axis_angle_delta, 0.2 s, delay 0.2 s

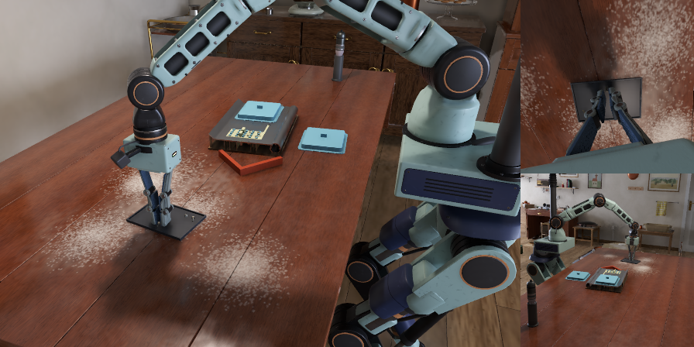R 569 283 23, 0 3 -100, 100 3 0, 10. Base. Camera 111 928 554, 29 -82 -49, -94 -33 0

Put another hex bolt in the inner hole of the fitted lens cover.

position: 0.0 0.0 0.0; gripper: 0.5
base: 0.0 0.0 0.0
